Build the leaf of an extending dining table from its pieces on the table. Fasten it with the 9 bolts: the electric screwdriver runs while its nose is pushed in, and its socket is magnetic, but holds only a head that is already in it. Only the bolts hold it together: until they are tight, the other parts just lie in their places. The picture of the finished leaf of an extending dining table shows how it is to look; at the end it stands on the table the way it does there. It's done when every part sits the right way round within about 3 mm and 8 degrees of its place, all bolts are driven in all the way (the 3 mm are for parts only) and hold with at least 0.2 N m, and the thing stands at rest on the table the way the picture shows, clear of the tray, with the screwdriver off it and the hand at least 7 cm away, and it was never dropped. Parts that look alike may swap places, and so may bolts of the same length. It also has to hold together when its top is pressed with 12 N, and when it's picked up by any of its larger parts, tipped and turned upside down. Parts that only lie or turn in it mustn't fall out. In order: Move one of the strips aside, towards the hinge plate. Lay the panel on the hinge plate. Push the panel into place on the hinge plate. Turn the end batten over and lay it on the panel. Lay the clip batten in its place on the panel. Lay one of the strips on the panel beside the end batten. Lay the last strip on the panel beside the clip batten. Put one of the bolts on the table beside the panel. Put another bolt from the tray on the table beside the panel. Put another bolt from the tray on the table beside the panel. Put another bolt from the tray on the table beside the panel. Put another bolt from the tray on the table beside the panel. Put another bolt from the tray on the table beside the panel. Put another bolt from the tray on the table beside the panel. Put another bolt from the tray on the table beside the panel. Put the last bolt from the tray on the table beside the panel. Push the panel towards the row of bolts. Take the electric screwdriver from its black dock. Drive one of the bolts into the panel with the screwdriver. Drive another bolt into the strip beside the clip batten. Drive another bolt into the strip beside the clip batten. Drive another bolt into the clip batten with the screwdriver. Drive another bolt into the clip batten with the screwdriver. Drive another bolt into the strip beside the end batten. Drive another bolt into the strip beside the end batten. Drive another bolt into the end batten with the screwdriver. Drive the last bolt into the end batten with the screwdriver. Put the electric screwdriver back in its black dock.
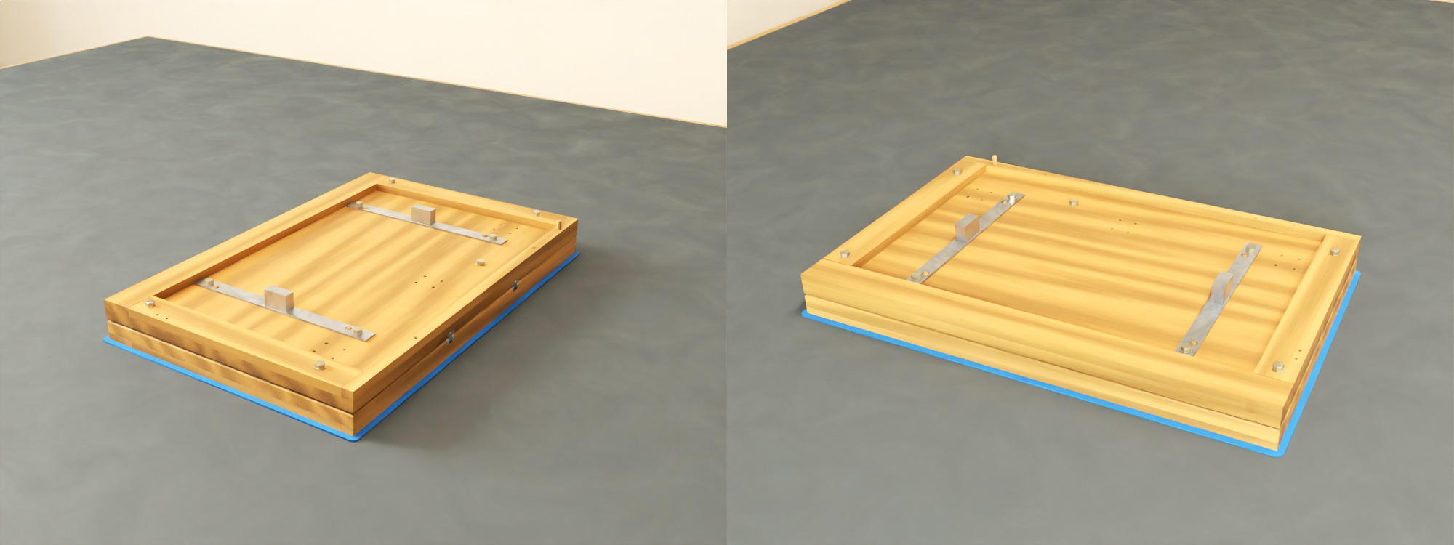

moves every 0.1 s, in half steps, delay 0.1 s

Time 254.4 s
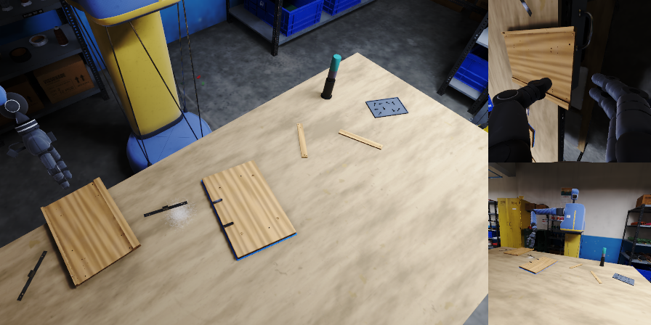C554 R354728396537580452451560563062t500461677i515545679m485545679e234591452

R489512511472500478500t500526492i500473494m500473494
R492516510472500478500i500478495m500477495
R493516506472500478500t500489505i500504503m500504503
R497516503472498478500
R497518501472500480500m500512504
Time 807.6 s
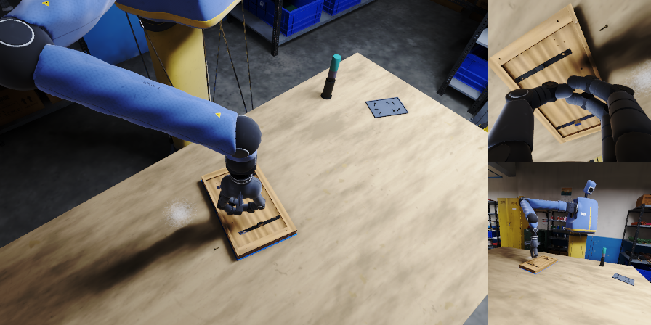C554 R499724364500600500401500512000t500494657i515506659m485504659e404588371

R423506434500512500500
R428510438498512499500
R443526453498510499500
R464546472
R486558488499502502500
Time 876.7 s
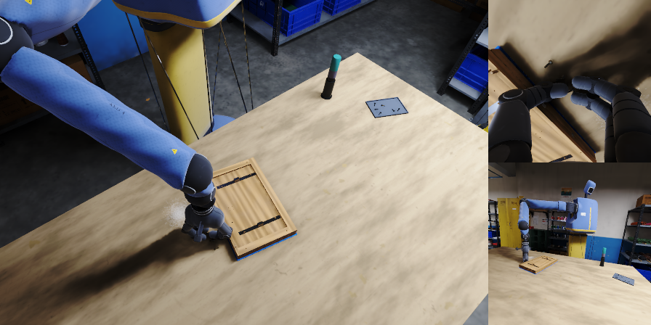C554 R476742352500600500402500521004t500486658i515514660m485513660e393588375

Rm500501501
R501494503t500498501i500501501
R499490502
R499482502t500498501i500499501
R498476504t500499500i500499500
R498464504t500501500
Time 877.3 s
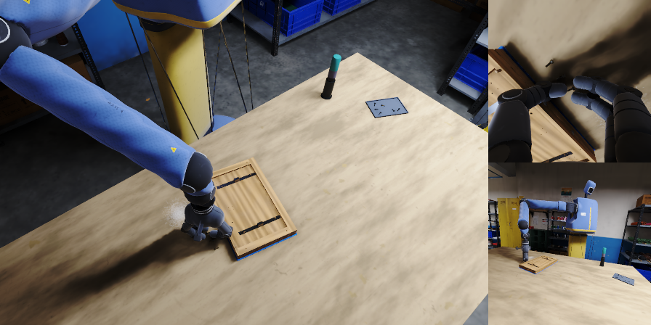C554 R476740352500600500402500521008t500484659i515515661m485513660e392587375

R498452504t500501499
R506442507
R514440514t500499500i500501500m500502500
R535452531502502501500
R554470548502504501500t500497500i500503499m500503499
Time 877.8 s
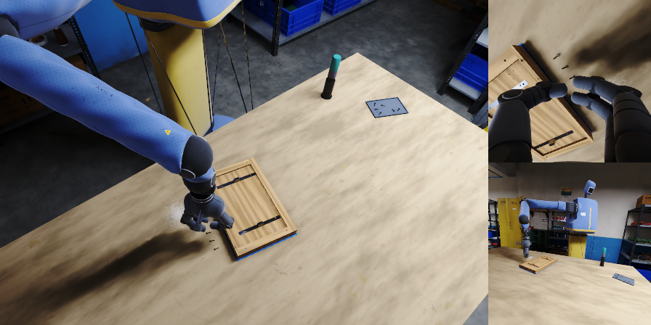C554 R479726356501600500402501521008t500484659i515515660m485515661e388586377

R570482561501504503500i500502500
R575488569499504502500t500496500i500503500m500503500
R577488570500504500500m500503500
R578488568500506500500t500496500i500504500m500504500
R578490568500506500500m500503500e580502474
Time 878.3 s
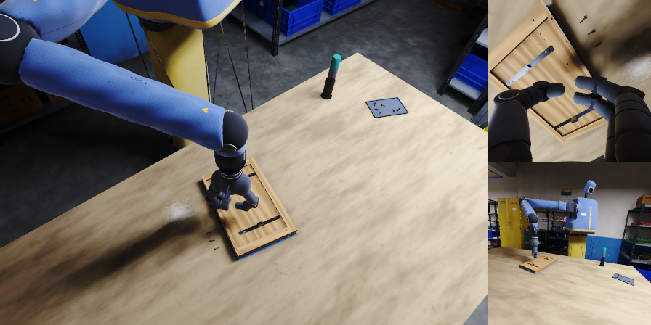C554 R496723370500600500403500525015t500480659i515518660m485518660e399587373

R582492570500506500500t500497500i500504500m500503500
R581490565500506500500t500498500
R578492568502504501500t500498500m500502500
R577490566503504499500e587504483
R576492568501506498500
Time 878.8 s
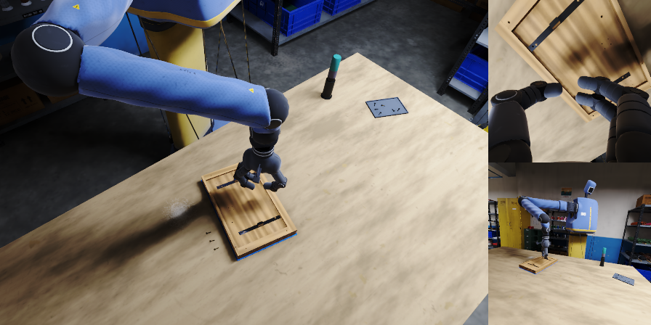C554 R518722387499600500404499530023t500477658i515522660m485522660e422589367

R579490571500506500500
R580492574500506500500
R579498571
R576494568500504500500
R579492567500506500500
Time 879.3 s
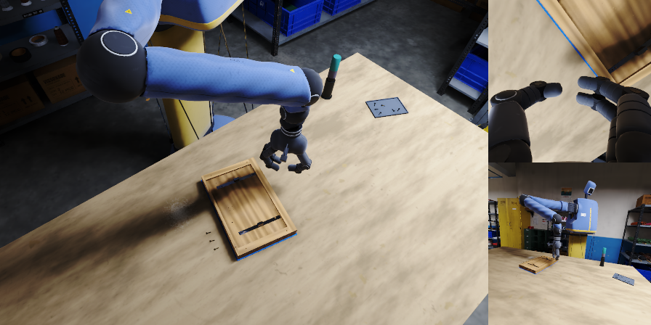C554 R539721405500600500406500534023t500476658i515522660m485522660e448590364

R578494568500506500500
R577496570501506498500e598506514
R579494571501506498500
R579494571
R576498572500504500500
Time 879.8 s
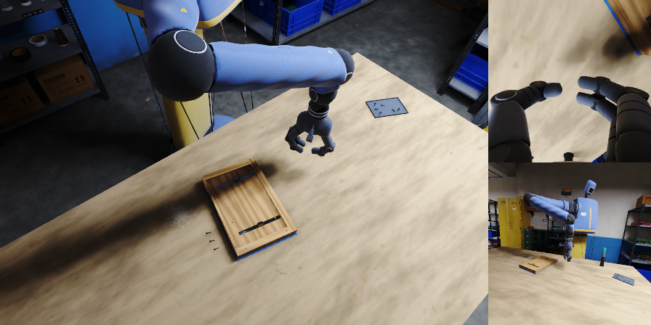C554 R560720422500600500408500540023t500476658i515522660m485522660e475592367

R579498571500506500500e598510529
R582498570500506500500
R580498569500506500500
R577496570
R575498569499504497500e587510542
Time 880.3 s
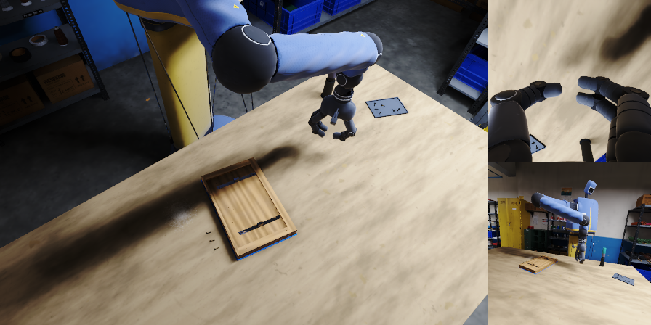C554 R581721440499600500410499544023t500476658i515522660m485522660e503595376

R578498568499506497500
R578500568501506498500
R579498571501506498500
R577502570500506500500
R578504568e580510563
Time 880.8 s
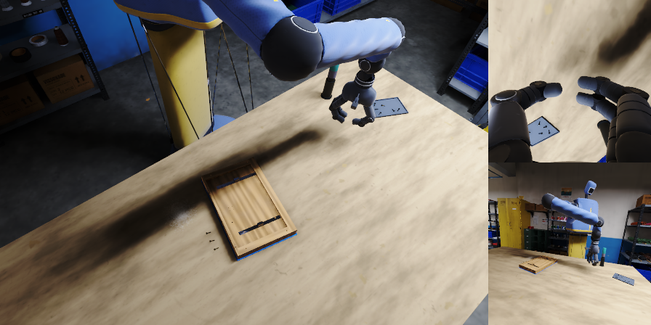C554 R604721460499600501413499549023t500476658i515522660m485522660e530599392

R578506568498504499500
R578506568499506497500
R574508569499506497500
R574504567499506497500e567506568
R575502569501506498500e576480578
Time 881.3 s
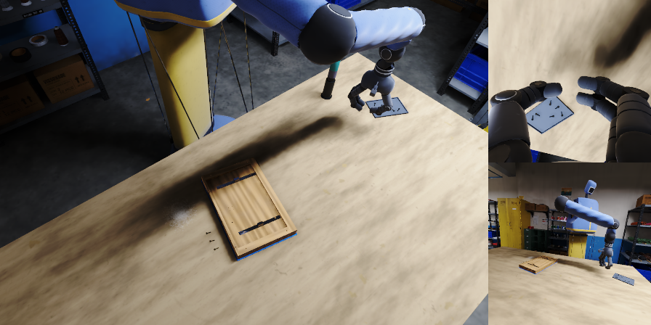C554 R622724476499600500415499552023t500476658i515522660m485522660e546601406

R578502568
R579500571499504497500e565496585
R572506568498506499500
R564516556
R548534541501504498500
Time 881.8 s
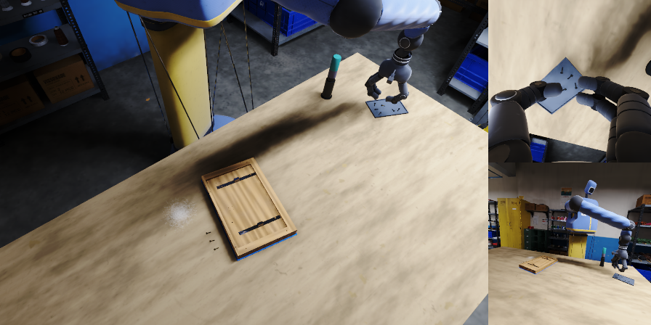C554 R643725493499600500417499556023t500476658i515522660m485522660e564599428

R529548525
R511554511
R501540503499500497500
R497522501
R497508503
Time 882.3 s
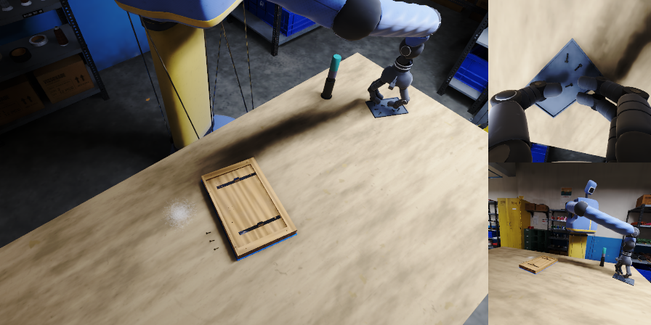C554 R648737497499600501418499558023t500476658i515522660m485522660e569607438

hold
hold
hold
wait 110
R499498502t500506500i500495500m500495500
R500502500
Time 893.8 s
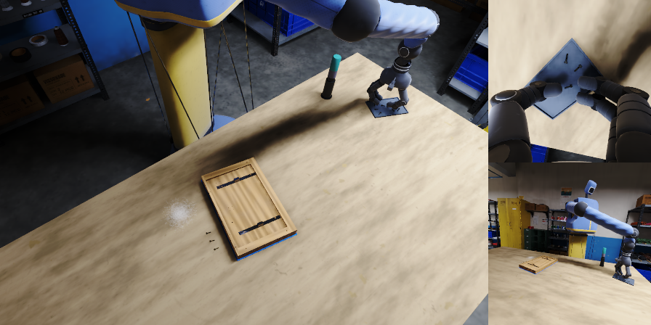C554 R648738497500600500418500558023t500476658i515522660m485522660e569608438

R500506500i500495500m500495500
R500508500t500503500i500495500m500495500
R499506502t500502500m500496500
R497506501t500503500
R497506501t500501499i500497499m500498499
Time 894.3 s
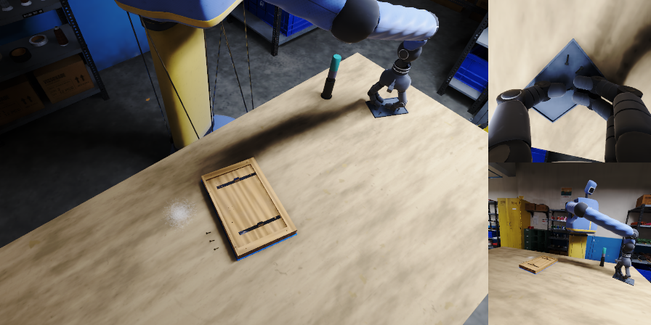C554 R648740497500600500418500557009t500483659i515515660m485515660e569609438

R497506501t500505496i500494497m500495497
R499504502t500508495i500492496m500492496
R499504502t500500501i500501501m500501501
R499504502i500504502
Rm500505503
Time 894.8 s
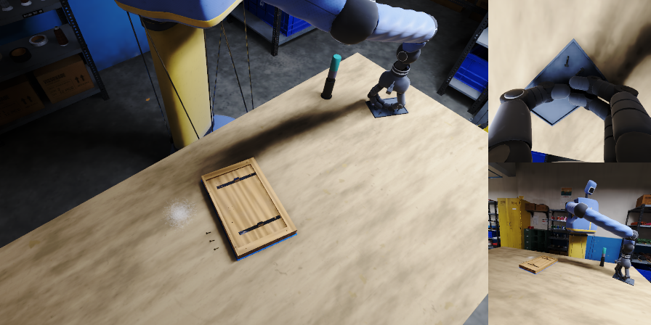C554 R648742496500600500418500557000t500488656i515510658m485510658e569610438

R499498502
Rt500498502i500503502
Rm500502502
R497500503t500498502i500503502
Rm500502501
Rm500502501
Rt500501501i500500501m500500501
Rt500505500i500495500m500495500
hold
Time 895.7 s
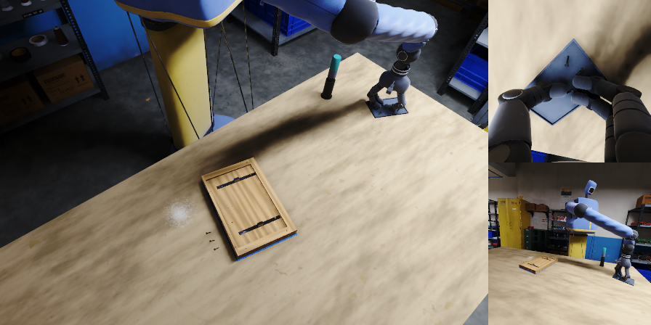C554 R648741496500600500418500557005t500486659i515513660m485513660e569610438

Rt500505500i500495500m500494500
Rt500500499i500499500m500499500
Rt500504497i500496498m500496498
Rt500508495i500493496m500493496
Rt500511494i500491495m500491495
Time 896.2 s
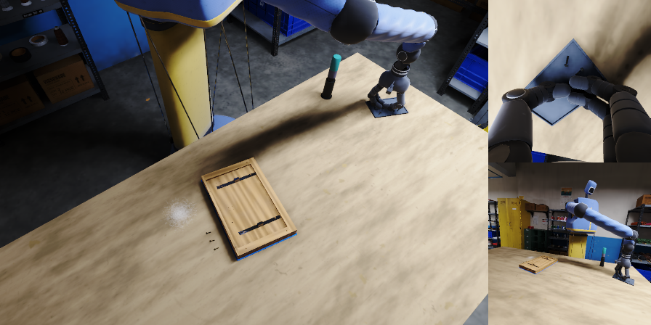C554 R648741496500600500418500557000t500491657i515508659m485507659e569610438

Rt500508496i500493497m500493497
R498494504
R499488502t500506497i500493498m500494498
R499484502i500494498m500495498
R499482502t500504498i500495498m500497498
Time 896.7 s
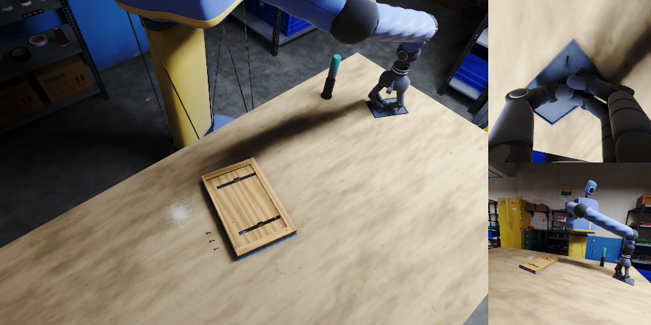C554 R648740496500600500418500558000t500495656i515505658m485503658e569610438

R499482502t500502500i500498500m500500499
R499484502t500501500
R499488502i500498499
Rm500499500
Rt500502499
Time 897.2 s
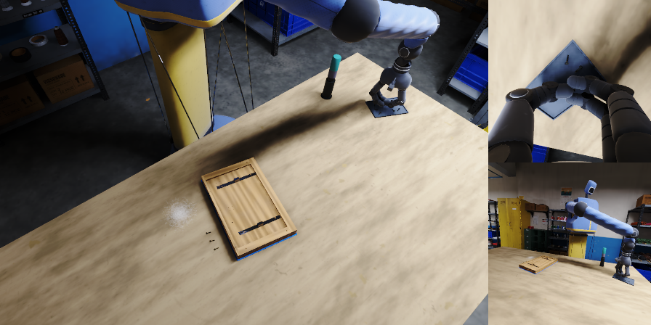C554 R648737496500600500418500558000t500495657i515506659m485504659e568608437

Ri500497498m500498499
Ri500497499m500499499
Ri500498499
hold
R499488502
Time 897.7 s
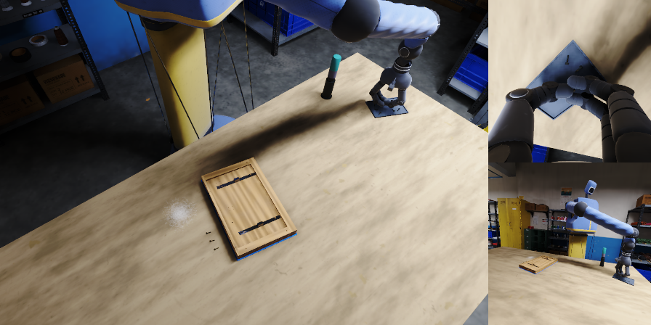C554 R648737496500600500418500558000t500495657i515506659m485504659e569608437

R498478504
R496460500
R489448495
R473448481500498500500
R456462465500496500500
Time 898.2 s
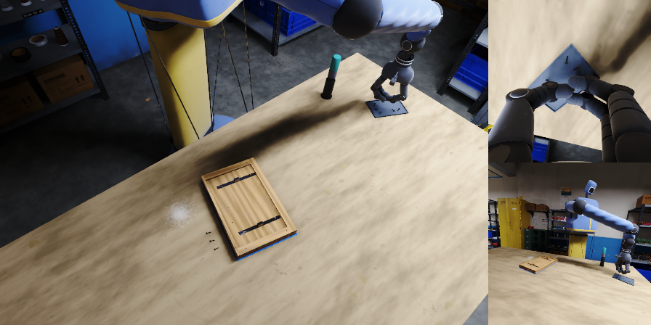C554 R646728495500600500418500557000t500495657i515506659m485504659e566602432

R438478451499496502500
R426488444499496502500
R421492440502494501500e445488424
R419494439502494501500
R421492440499494502500
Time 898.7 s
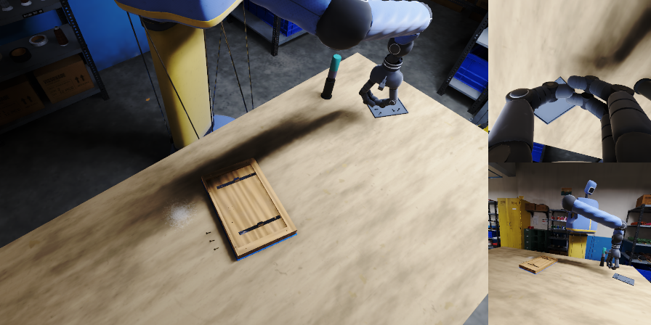C554 R629725481501600500416500554000t500495657i515506659m485504659e556599416

R424492443499494502500
R423492445499494502500
R419494443501496503500
R419494439501496503500e428490438
R422494438499494502500
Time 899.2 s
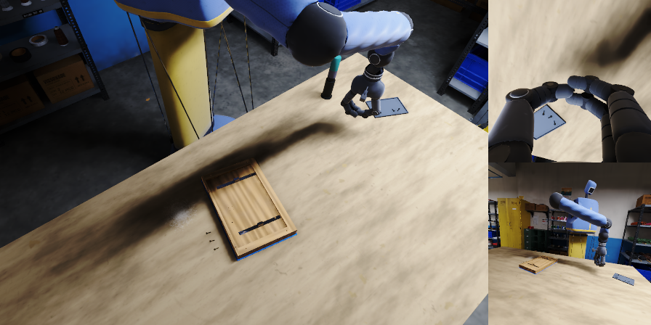C554 R608723465500600500413500550000t500495657i515506659m485504659e539596398

R423492441500494500500
R421494444500494500500
R420494442499494502500
R421496440499494502500e420488452
R422496438
